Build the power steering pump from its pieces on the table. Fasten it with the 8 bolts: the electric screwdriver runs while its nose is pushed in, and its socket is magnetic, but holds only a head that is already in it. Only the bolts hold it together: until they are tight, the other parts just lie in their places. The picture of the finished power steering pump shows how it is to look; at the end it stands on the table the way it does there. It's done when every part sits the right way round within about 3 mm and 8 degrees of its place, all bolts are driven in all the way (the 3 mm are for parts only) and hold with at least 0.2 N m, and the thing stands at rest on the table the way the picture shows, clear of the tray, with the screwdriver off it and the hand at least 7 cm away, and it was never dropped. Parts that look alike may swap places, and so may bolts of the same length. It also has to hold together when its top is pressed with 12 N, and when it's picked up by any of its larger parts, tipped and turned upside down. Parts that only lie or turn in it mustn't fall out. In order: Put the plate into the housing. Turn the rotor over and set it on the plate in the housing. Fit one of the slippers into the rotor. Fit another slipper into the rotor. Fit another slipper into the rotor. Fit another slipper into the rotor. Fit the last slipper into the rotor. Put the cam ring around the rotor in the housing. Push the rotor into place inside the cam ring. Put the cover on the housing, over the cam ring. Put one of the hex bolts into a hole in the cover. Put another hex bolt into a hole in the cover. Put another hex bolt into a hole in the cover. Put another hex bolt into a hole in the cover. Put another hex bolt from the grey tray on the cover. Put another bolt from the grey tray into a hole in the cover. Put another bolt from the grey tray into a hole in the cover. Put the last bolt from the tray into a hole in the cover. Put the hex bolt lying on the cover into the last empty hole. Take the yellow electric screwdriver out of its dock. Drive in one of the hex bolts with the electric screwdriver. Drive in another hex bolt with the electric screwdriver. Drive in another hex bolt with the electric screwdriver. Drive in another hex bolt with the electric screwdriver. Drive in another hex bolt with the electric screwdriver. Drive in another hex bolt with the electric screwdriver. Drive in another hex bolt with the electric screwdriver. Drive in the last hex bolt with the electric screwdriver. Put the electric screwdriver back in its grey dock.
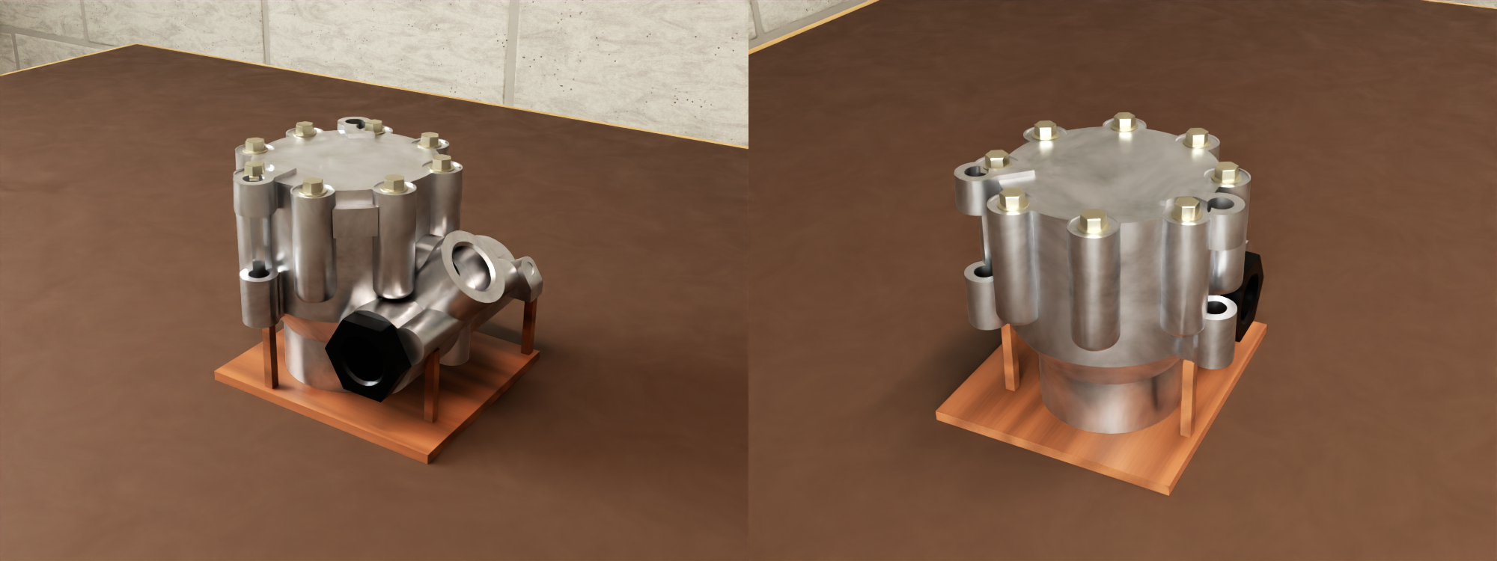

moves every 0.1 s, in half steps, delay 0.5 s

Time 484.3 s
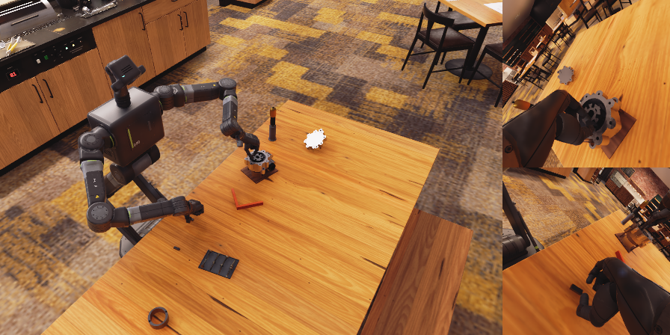C542 R425837539500600501534499594010t517529606i518565608m507544574r490540566l479539560e351772485 L495808617499600507405501469000t515464624i516443626m507456564r490458557l479459552e462753685

hold
hold
hold
hold
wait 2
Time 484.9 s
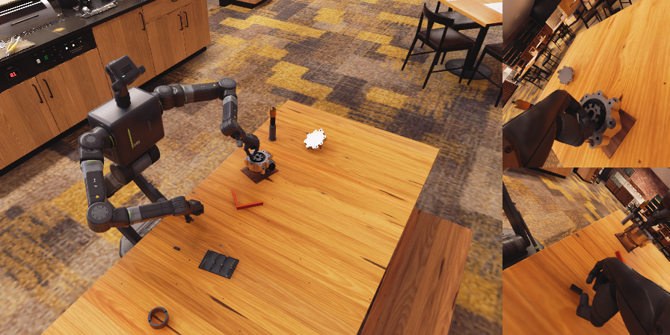C542 R425837539500600501534499594010t517529606i518565608m507544574r490540566l479539560e351772485 L495808617499600507405501469000t515464624i516443626m507456564r490458557l479459552e462753685

hold
hold
hold
hold
Lt502493498
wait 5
Lt501493498
hold
hold
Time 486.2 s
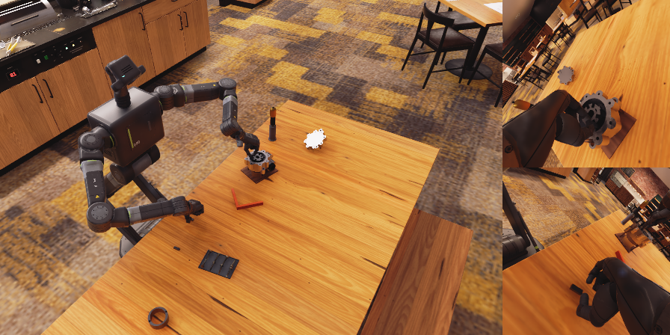C542 R425837539500600501534499594010t517529606i518565608m507544574r490540566l479539560e351772485 L495808617499600507405501469000t515464624i516443626m507456564r490458557l479459552e462753685

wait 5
L500498500
L502500500502498498500
L502502500504498496500
L502504500504498494500
L502506500502498494500
L502508502500500494500i501508497
L502506502500500498500
L502504500500500502500
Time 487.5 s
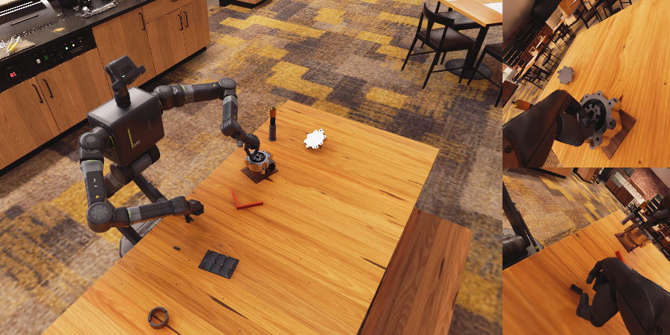C542 R425837539500600501534499594010t517529606i518565608m507544574r490540566l479539560e351772485 L496808617499600508405502468000t515464624i516443626m507456564r490458557l479459552e463754684

L502502500498500504500
hold
Li501506498
hold
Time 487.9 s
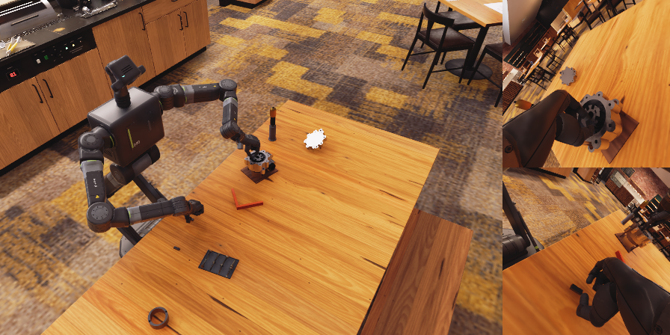C542 R425837539500600501534499594010t517529606i518565608m507544574r490540566l479539560e351772485 L496810617503600509406506468000t515465624i516444626m507456564r490458557l479459552e463755684

hold
hold
hold
hold
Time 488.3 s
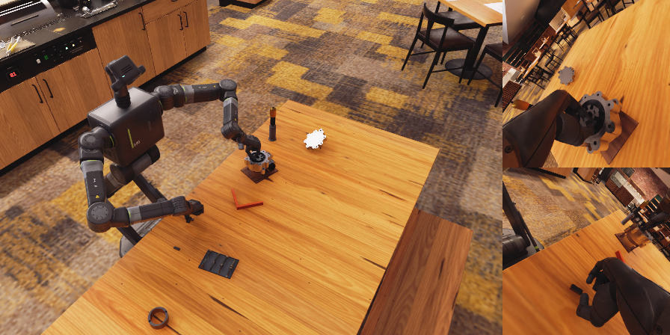C542 R425837539500600501534499594010t517529606i518565608m507544574r490540566l479539560e351772485 L497810617501600508405503468000t515463623i516445625m506456564r490458557l479459552e463755684

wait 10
Lt500494498
hold
hold
Lt500494499
hold
hold
Lt501494498
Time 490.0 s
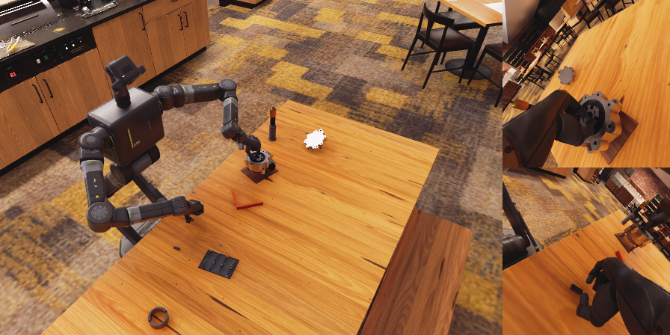C542 R425837539500600501534499594010t517529606i518565608m507544574r490540566l479539560e351772485 L497810617501600508405503468000t515463623i516445625m506456564r490458557l479459552e463755684

hold
hold
hold
hold
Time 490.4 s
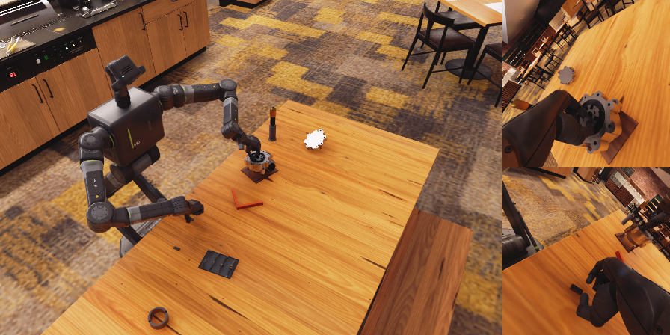C542 R425837539500600501534499594010t517529606i518565608m507544574r490540566l479539560e351772485 L497810617501600508405503468000t515463624i516445625m506456564r490458557l479459552e463755684

hold
hold
hold
hold
hold
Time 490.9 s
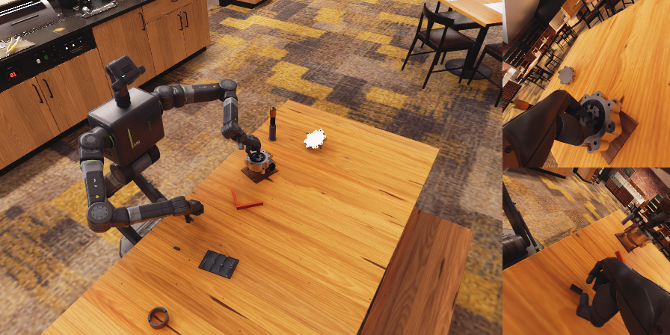C542 R425837539500600501534499594010t517529606i518565608m507544574r490540566l479539560e351772485 L497810617501600508405503468000t515463624i516445625m506456564r490458557l479459552e463755684

hold
hold
hold
hold
hold
hold
Li501505498
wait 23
Lt502494498
hold
Lt501494498
hold
hold
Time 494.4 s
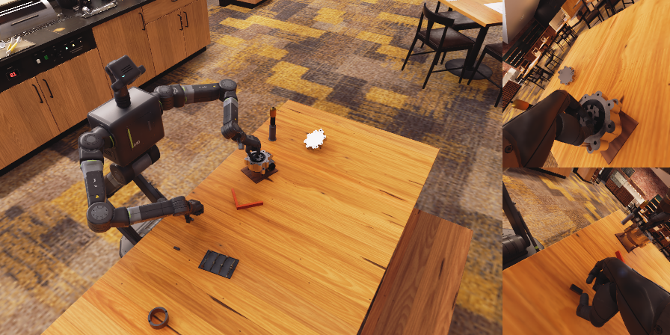C542 R425837539500600501534499594010t517529606i518565608m507544574r490540566l479539560e351772485 L497810617501600508405503468000t515463624i516445625m506456564r490458557l479459552e463755684

hold
R498502500
R498512500
R498520500
R498524500
R496522502
R496518502
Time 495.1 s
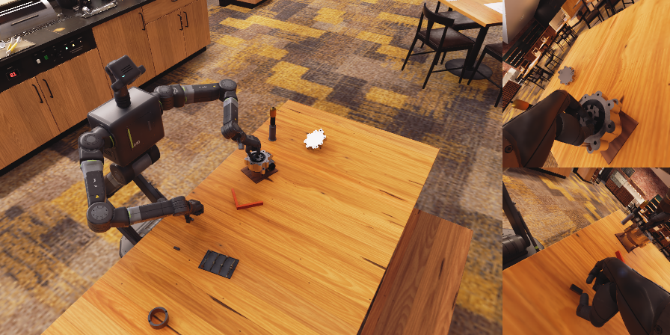C542 R425837539500600501534499594010t517529606i518565608m507544574r490540566l479539560e351772485 L497810617501600508405503468000t516463623i516444625m506456564r490458557l479459552e463755684

R498512500
hold
R498502500
hold
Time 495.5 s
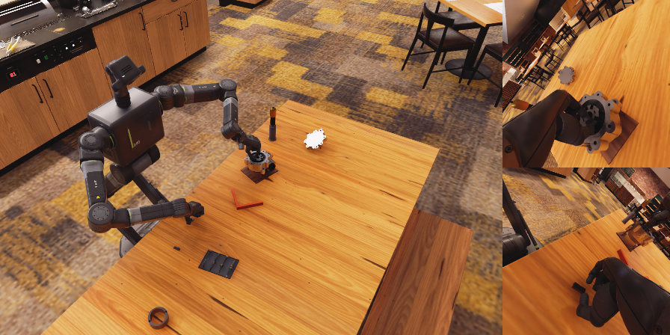C542 R425841539500600501534499594010t517529606i518565608m507544574r490540566l479539560e351775486 L497810617501600508405503468000t516463623i516444625m506456564r490458557l479459552e463755684

Rt500504500i500496500
Rt500505500i500495500
Ri500495500
Ri501495500
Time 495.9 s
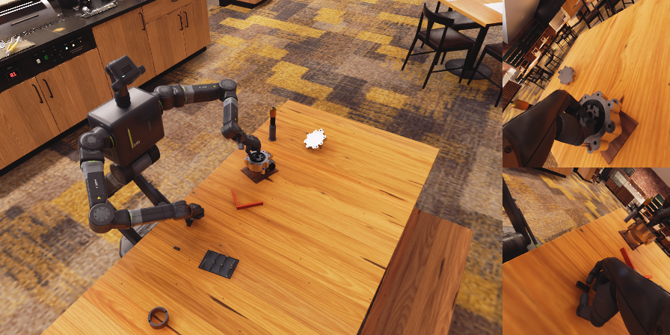C542 R425844539500600501534499594010t517529606i518565608m507544574r490540566l479539560e351776487 L497810617501600508405503468000t516463623i516444625m506456564r490458557l479459552e463755684

Rt500501500i501495500
Rt500502500i500495500
Rt500498500i500499500
Rt500501499i500498499r500500499l500500499
Rt501504497i501496497m500500497r500500497l500500497
